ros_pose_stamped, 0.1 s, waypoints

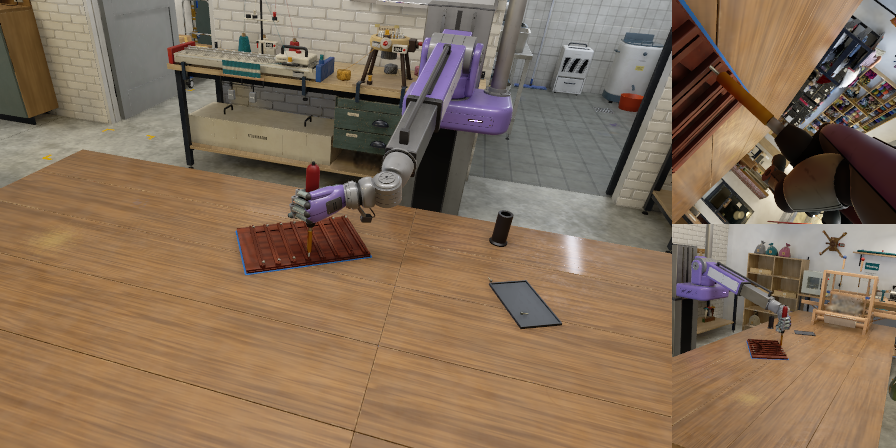R 737 -293 145, -27 -96 -9, 95 -25 -18, 0, tips 36 64 102, 19 32 73, 5 29 74, -9 26 68, -20 28 66. Base. Camera 1623 38 663, -83 -20 -52, -27 96 5
pose: {position: {x: 0.7365, y: -0.2933, z: 0.1453}, orientation: {x: 0.545, y: 0.496, z: -0.573, w: 0.359}}
gripper: {position: 0.0000}
thumb: {thumb_x: 0.0356, thumb_y: 0.0639, thumb_z: 0.1021}
index: {index_x: 0.0190, index_y: 0.0315, index_z: 0.0735}
middle: {middle_x: 0.0051, middle_y: 0.0289, middle_z: 0.0740}
ring: {ring_x: -0.0085, ring_y: 0.0261, ring_z: 0.0683}
little: {little_x: -0.0197, little_y: 0.0279, little_z: 0.0658}
base: {forward: 0.0000, left: 0.0000, turn_left: 0.000}

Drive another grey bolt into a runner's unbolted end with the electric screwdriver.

pose: {position: {x: 0.7365, y: -0.2940, z: 0.1464}, orientation: {x: 0.545, y: 0.504, z: -0.569, w: 0.354}}
thumb: {thumb_x: 0.0336, thumb_y: 0.0662, thumb_z: 0.1015}
index: {index_x: 0.0195, index_y: 0.0307, index_z: 0.0696}
middle: {middle_x: 0.0051, middle_y: 0.0289, middle_z: 0.0739}
ring: {ring_x: -0.0088, ring_y: 0.0260, ring_z: 0.0663}
little: {little_x: -0.0185, little_y: 0.0290, little_z: 0.0528}
base: {forward: -0.0001, left: -0.0003, turn_left: 0.000}
